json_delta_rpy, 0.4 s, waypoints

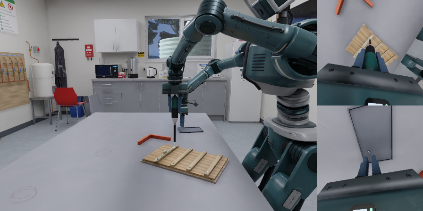R 404 -374 34, 0 0 -100, -19 98 0, 11. L 450 -21 207, 0 -1 -100, -100 0 0, 30. Base. Camera 451 899 404, 8 -98 -19, -100 -8 -1

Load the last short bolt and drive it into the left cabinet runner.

{"right": {"position": {"x": -2.7, "y": -1.0, "z": -16.9}, "rotation": {"roll": 0.0, "pitch": 0.0, "yaw": -0.8}}, "left": {"position": {"x": 2.3, "y": -4.7, "z": -15.0}, "rotation": {"roll": 0.0, "pitch": -0.1, "yaw": 0.0}, "grip": 0.00}, "base": {"forward": 0.1, "left": 0.1, "turn_left": 0.0}}
